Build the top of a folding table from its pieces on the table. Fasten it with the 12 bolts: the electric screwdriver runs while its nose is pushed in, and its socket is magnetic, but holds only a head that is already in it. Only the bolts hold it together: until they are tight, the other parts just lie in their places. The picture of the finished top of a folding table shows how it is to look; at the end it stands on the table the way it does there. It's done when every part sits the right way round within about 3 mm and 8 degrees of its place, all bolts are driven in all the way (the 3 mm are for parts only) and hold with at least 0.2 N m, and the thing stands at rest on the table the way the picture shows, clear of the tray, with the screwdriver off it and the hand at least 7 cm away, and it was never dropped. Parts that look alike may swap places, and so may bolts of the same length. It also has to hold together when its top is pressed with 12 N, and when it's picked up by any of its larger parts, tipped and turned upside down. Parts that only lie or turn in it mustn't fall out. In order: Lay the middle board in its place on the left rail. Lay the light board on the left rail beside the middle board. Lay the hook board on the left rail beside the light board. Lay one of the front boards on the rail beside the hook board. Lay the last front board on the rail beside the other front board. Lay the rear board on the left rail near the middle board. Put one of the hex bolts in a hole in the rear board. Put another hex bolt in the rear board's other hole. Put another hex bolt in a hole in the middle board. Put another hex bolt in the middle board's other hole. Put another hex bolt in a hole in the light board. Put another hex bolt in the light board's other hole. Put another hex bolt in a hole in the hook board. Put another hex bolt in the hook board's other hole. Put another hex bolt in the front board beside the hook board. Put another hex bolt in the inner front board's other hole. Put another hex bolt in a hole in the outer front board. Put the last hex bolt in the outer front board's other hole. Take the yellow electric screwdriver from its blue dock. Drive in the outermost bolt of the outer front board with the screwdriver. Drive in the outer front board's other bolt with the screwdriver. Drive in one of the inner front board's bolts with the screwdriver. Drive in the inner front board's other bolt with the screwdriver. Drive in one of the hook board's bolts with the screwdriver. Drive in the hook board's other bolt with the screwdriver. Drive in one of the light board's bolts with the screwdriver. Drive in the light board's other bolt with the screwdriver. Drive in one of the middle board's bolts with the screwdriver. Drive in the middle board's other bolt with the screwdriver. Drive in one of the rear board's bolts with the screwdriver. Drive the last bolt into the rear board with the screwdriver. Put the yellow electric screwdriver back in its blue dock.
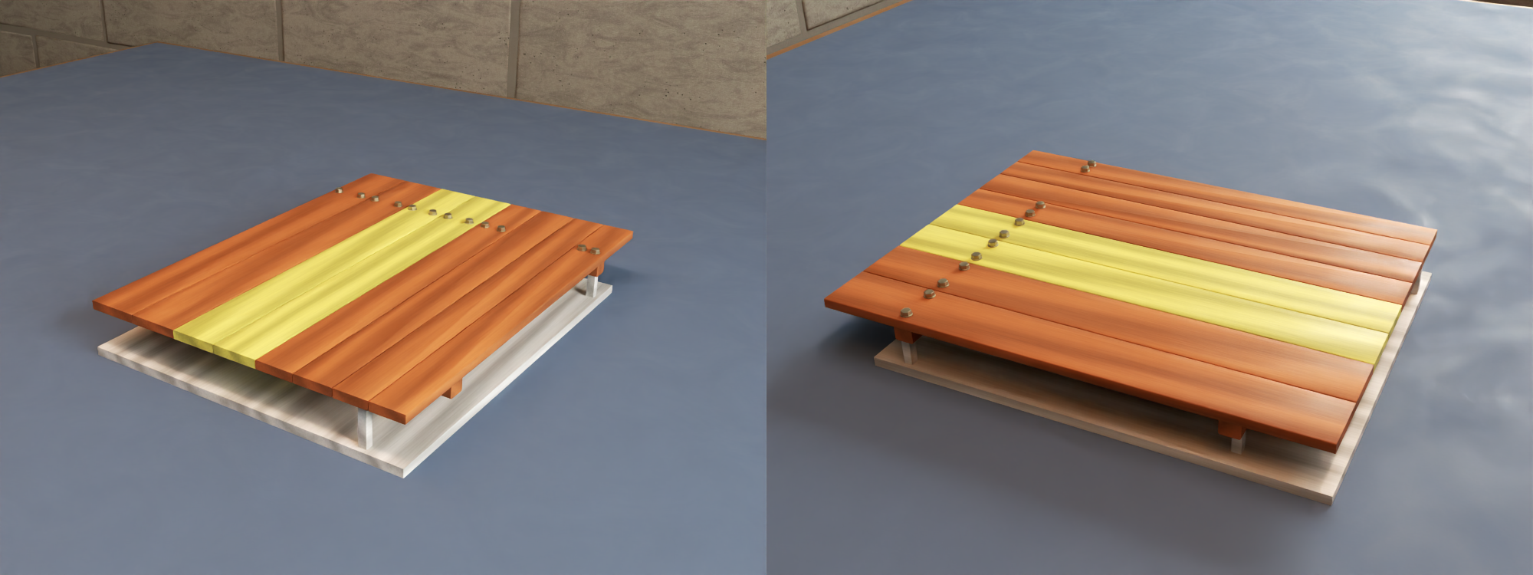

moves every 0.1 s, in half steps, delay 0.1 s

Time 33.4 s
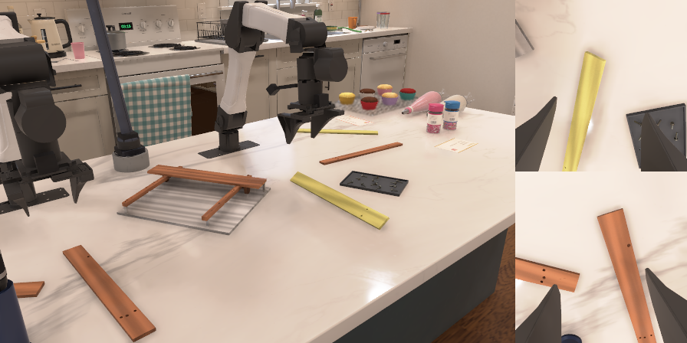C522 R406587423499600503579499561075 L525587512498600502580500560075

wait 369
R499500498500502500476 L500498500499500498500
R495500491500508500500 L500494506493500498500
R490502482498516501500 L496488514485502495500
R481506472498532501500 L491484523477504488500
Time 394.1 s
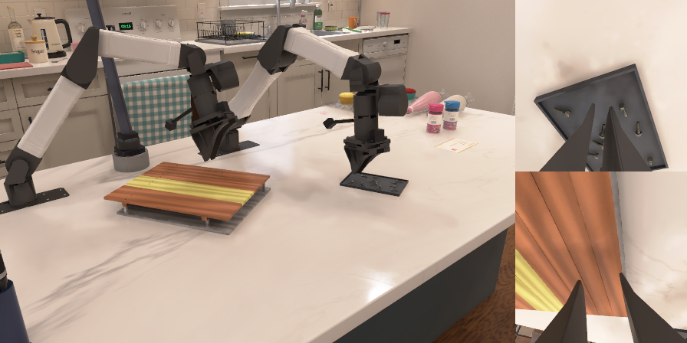C522 R467597506527590465529527592032 L560610509499600493588504548013

L491492502500504503500
hold
hold
hold
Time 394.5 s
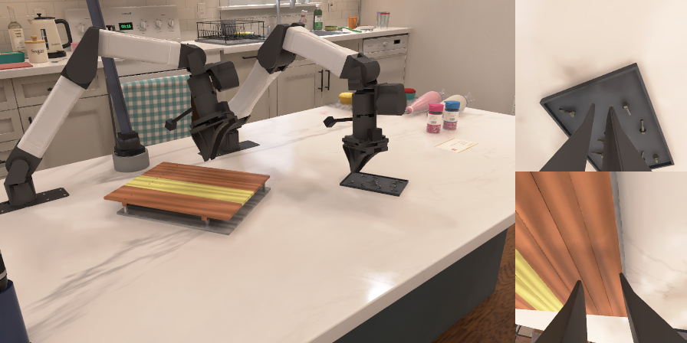C522 R467597506527590465529527592032 L559609510497600494589505546013

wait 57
L502498496502500499500
L506504492504496499500
L514508485506492498500
L518512482505488496500
L520512480505488493500
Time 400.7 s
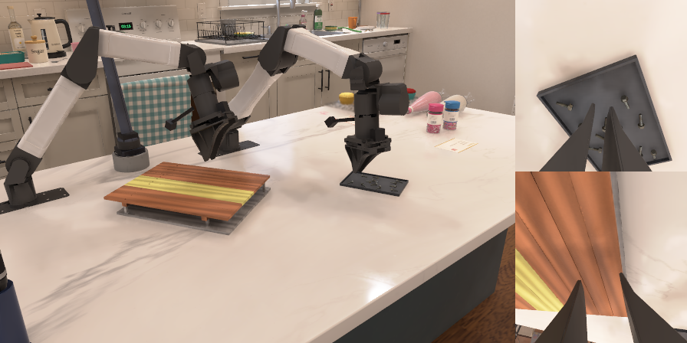C522 R467597506527590465529527592032 L561610508499600497587503549013

L518510482505490493500
L514506483503492495500
hold
L505502496
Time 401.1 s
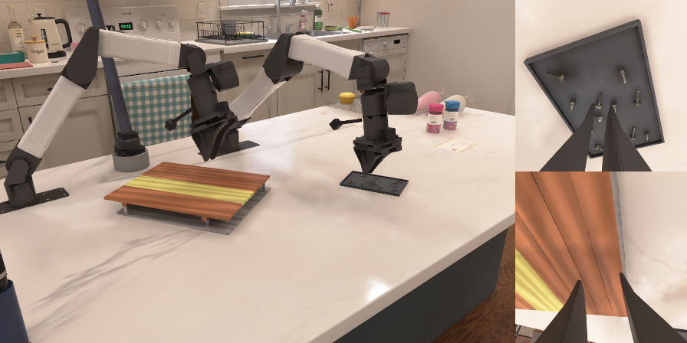C522 R467597506527590465529527592032 L563612505501600500584499554013

hold
L503496495
hold
hold
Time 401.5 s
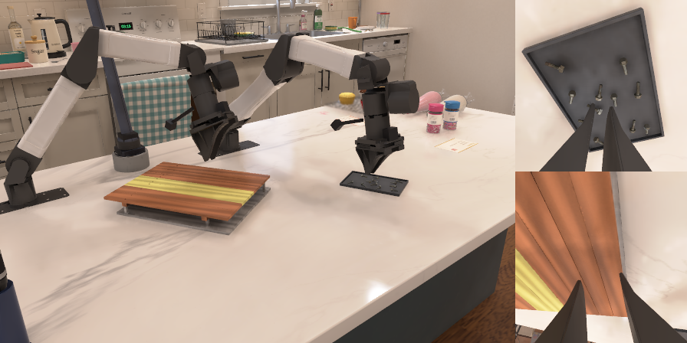C522 R467597506527590465529527592032 L563614505500600501584500555013

hold
hold
hold
hold
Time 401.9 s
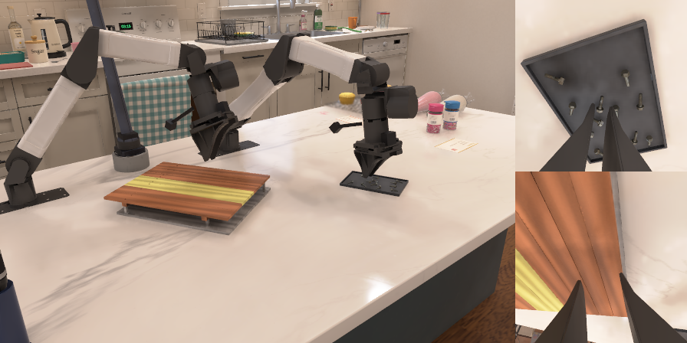C522 R467597506527590465529527592032 L563614506499600502584500555013

hold
hold
hold
hold
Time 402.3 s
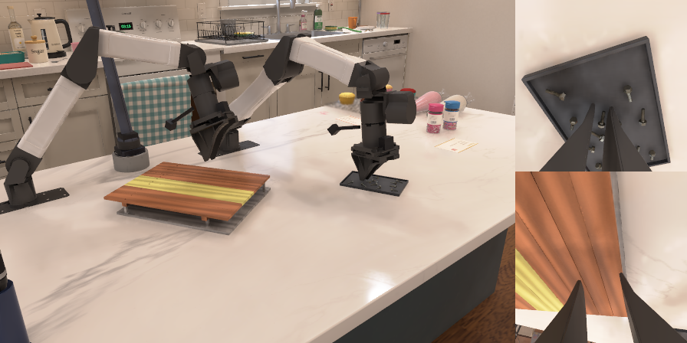C522 R467597506527590465529527592032 L563614505499600501584500555013

hold
hold
hold
hold
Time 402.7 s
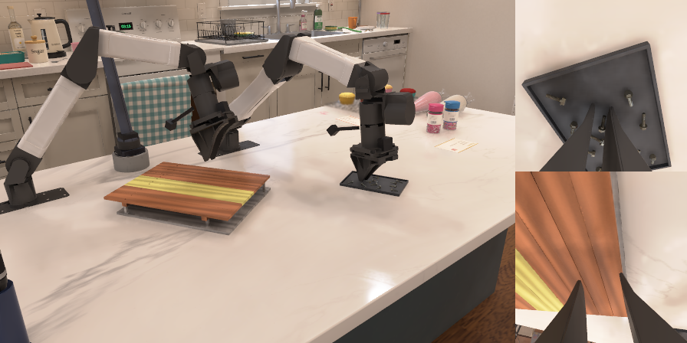C522 R467597506527590465529527592032 L565613504502600499584499555013

hold
hold
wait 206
L497492503
L499488498499500498500
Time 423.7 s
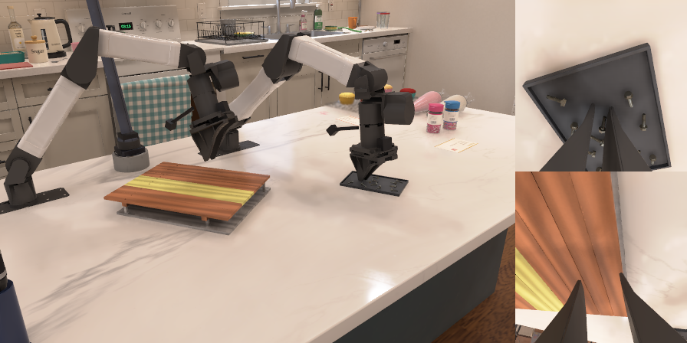C522 R467597506527590465529527592032 L564613504502600499584499555013

L503482500496498495500
L504478507498492494500
L496486517500484500500
L493490522501476502500
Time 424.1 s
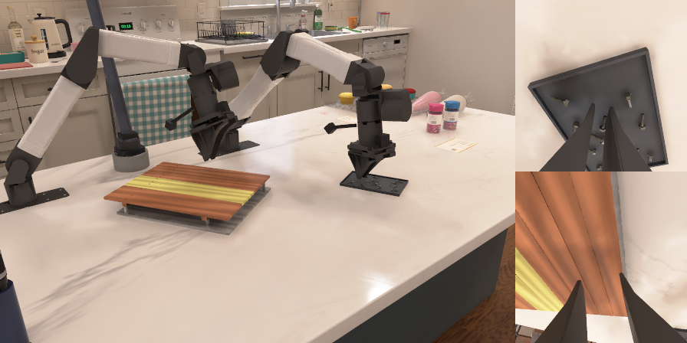C522 R467597506527590465529527592032 L565610505504600497583498556013

L492490531501468502503
L494492529501460502500
L492494528500458503496
L491500526500460503500
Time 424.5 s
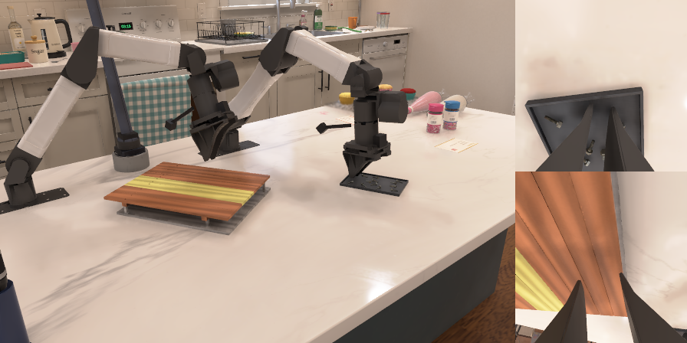C522 R467597506527590465529527592032 L564609509505600498566499575014

L488504529504466505500
L482510534509476508500
L478514535510484512500
hold
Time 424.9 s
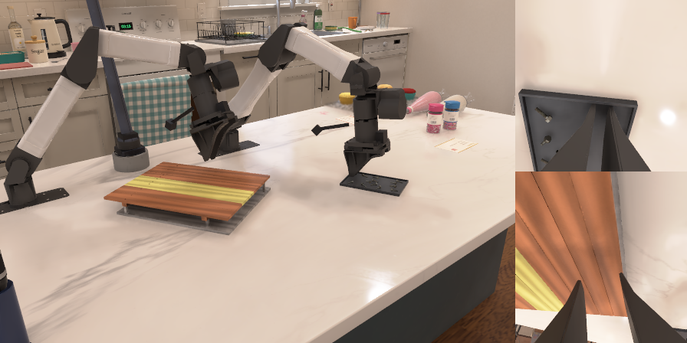C522 R467597506527590465529527592032 L565606509510599493550501586012

hold
hold
hold
hold
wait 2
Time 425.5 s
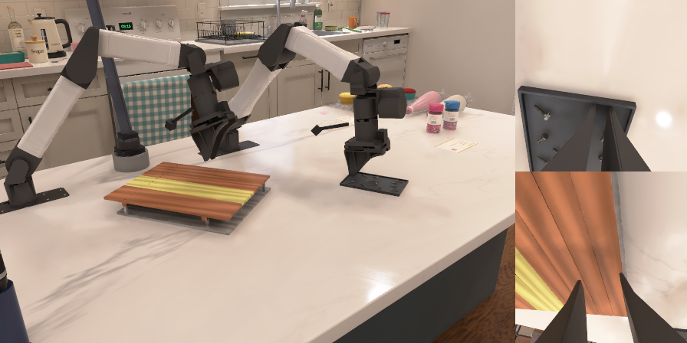C522 R467597506527590465529527592032 L563608511507600494549502587012

hold
hold
hold
hold
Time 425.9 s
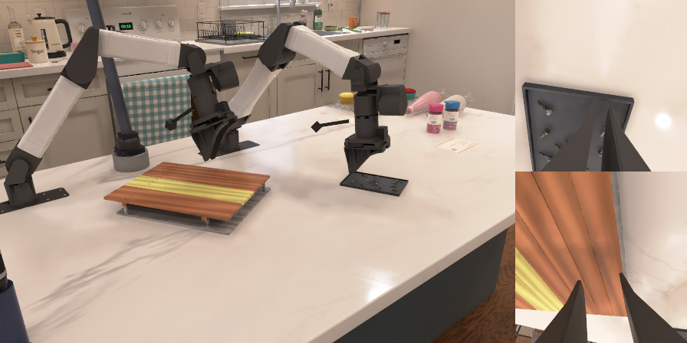C522 R467597506527590465529527592032 L561608512504600496549501587012

hold
hold
hold
hold
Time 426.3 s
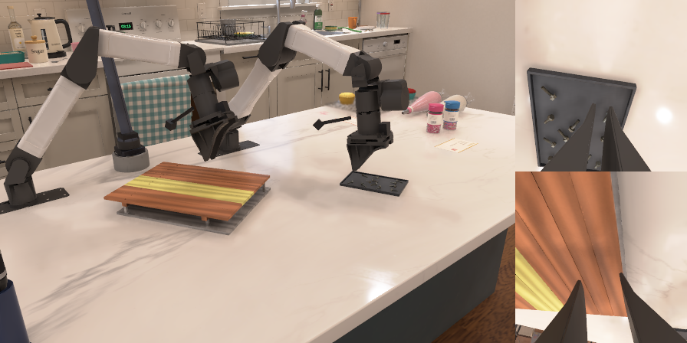C522 R467597506527590465529527592032 L561608512504600497549501587012

hold
hold
hold
hold
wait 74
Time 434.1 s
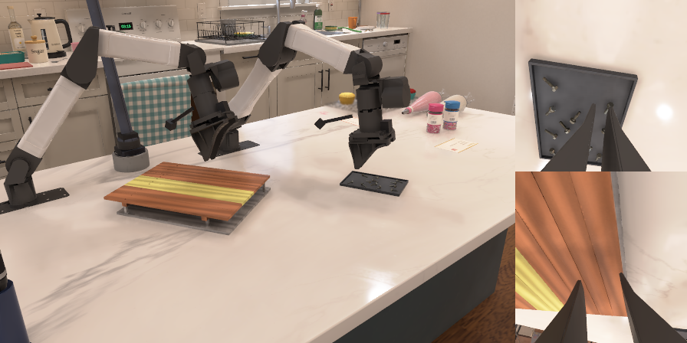C522 R467597506527590465529527592032 L562608512505600496549501587012

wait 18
L502510509
L501508504504500502500
L501506502502500499500
L507508505
L511510504
